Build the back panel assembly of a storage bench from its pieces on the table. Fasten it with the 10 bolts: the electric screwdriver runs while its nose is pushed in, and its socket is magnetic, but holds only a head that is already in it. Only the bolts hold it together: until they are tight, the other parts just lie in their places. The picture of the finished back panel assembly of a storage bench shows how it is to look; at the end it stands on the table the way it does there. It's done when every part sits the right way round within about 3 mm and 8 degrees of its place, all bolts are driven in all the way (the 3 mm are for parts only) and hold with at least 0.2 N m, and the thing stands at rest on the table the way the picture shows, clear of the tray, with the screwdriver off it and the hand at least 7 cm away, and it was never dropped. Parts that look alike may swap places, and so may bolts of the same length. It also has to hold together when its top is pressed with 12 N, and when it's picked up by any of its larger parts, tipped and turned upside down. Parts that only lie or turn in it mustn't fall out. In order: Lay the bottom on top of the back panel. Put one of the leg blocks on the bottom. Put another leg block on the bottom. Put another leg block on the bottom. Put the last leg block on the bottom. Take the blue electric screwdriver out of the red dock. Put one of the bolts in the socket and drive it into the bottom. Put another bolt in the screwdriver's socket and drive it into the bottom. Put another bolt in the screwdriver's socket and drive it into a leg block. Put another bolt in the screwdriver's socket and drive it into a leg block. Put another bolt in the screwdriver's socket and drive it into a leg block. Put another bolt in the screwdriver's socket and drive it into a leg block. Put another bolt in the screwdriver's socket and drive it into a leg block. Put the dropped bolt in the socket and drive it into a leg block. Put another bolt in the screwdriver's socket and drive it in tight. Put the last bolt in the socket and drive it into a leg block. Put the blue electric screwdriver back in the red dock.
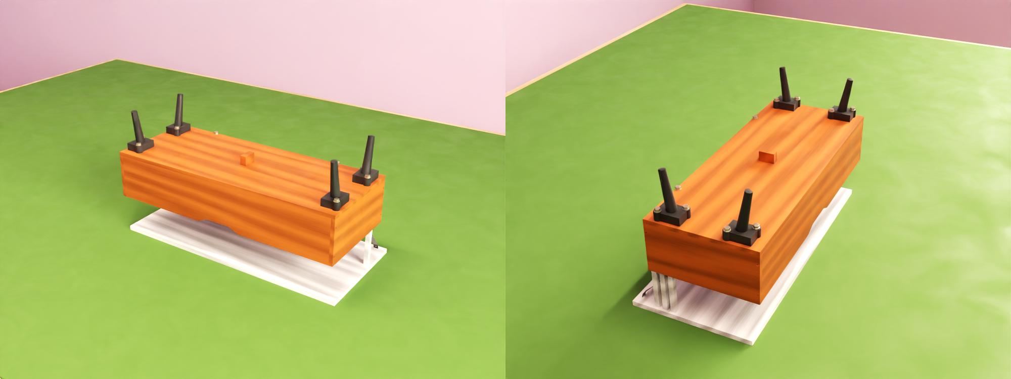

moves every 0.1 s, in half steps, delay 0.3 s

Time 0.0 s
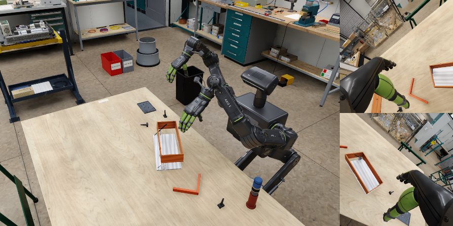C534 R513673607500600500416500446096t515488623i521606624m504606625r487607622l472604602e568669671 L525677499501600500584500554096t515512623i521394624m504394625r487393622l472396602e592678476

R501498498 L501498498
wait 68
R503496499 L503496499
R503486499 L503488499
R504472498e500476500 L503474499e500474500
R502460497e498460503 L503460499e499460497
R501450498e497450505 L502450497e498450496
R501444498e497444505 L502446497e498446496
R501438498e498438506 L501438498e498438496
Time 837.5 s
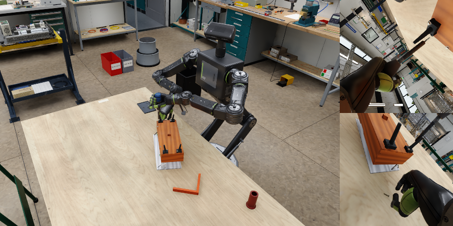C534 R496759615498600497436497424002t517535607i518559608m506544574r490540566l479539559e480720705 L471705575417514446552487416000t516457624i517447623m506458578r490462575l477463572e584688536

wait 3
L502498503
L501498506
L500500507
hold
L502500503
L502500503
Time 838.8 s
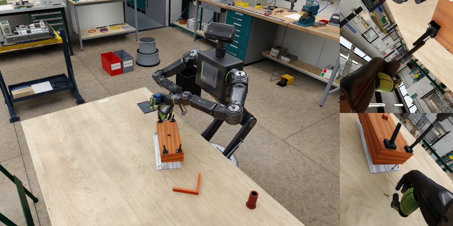C534 R496759615498600497436497424002t517535607i518559608m506544574r490540566l479539559e480720705 L471706575417514446552487416000t516457624i517447623m506458578r490462575l477463572e584689537

L501500502
hold
hold
hold
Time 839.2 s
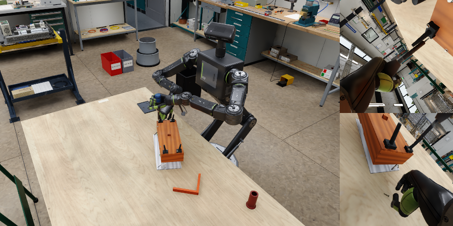C534 R496759615498600497436497424002t517535607i518559608m506544574r490540566l479539559e480720705 L471706575417515446552487416000t516457624i517447623m506458578r490462575l477463572e584690537

hold
hold
hold
hold
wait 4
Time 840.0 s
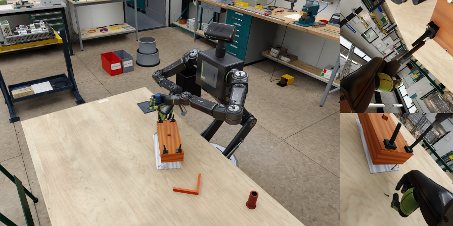C534 R496759615498600497436497424002t517535607i518559608m506544574r490540566l479539559e480720705 L471706575417515446552487416000t516457624i517447623m506458578r490462575l477463572e584689537

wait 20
L503498501
L503494501
L504490500
L505488501
L505490501
hold
L501498502
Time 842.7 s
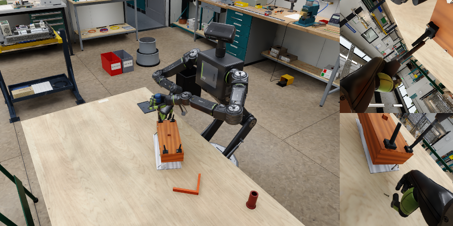C534 R496759615498600497436497424002t517535607i518559608m506544574r490540566l479539559e480720705 L471706575417515446552487416000t516457624i517447623m506458578r490462575l477463572e584689537

hold
L501500502
L501502502
hold
